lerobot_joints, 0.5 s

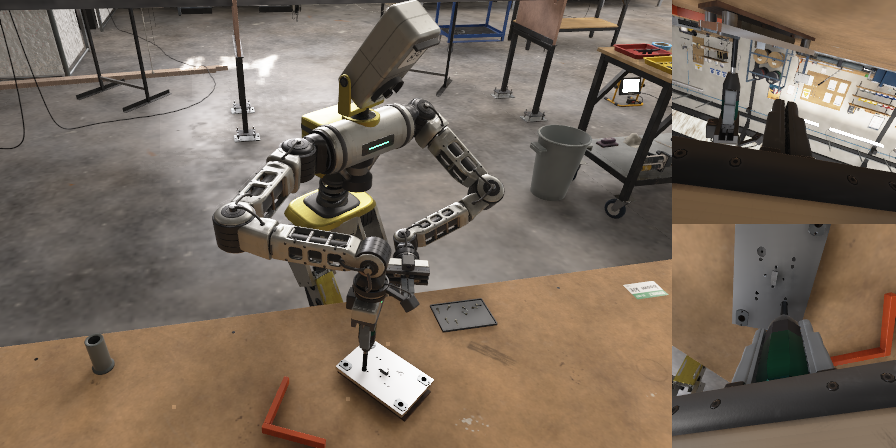R joints 85 65 -84 99 88 -91 1, 444 -342 141, 1 0 -100, 53 -85 0, 35. L joints 59 12 -110 106 -39 -59 -78, 393 -152 90, 71 -70 -11, 70 71 0, 2. Torso joints 360. Base. Camera 944 -883 925, -62 55 -57, 65 76 2
{"right_j1.pos": 84.8, "right_j2.pos": 65.4, "right_j3.pos": -84.2, "right_j4.pos": 98.9, "right_j5.pos": 88.0, "right_j6.pos": -91.1, "right_j7.pos": 1.1, "right_grip.pos": 32, "left_j1.pos": 58.7, "left_j2.pos": 11.9, "left_j3.pos": -109.9, "left_j4.pos": 105.7, "left_j5.pos": -38.7, "left_j6.pos": -58.8, "left_j7.pos": -77.6, "left_grip.pos": 2, "t1.pos": 360.0, "forward.pos": 0.0, "left.pos": 0.0, "turn_left.pos": 0.0}

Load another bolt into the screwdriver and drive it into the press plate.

{"right_j1.pos": 84.2, "right_j2.pos": 65.6, "right_j3.pos": -84.4, "right_j4.pos": 99.1, "right_j5.pos": 87.8, "right_j6.pos": -90.4, "right_j7.pos": 1.4, "right_grip.pos": 23, "left_j1.pos": 58.7, "left_j2.pos": 11.9, "left_j3.pos": -109.8, "left_j4.pos": 105.6, "left_j5.pos": -38.6, "left_j6.pos": -58.7, "left_j7.pos": -77.6, "left_grip.pos": 0, "t1.pos": 359.8, "forward.pos": 0.0, "left.pos": 0.0, "turn_left.pos": 0.0}
